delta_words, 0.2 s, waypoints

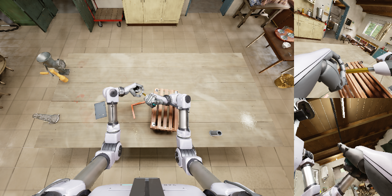R -7 495 127, -74 2 -67, -46 -74 49, 0, tips 69 94 80, 21 32 67, 5 29 61, -10 28 58, -27 39 70. L -29 635 278, 79 53 -30, -35 -2 -94, 0, tips 16 -40 107, 21 -52 110, 5 -43 68, -12 -41 60, -27 -38 55. Base. Head 0 69. Camera 869, 0 93 36, 100 0 0

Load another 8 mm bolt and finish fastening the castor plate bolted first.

R left 3 up 4 away 4 tipnear 2 cw 4 tipleft 4 open 1t495502500i500502497m500504497r500503497l500501497 L right 2 up 1 tipaway 2 ccw 4 tipright 4t500499499i500503498m500500500r500500500l500500500 B500500500
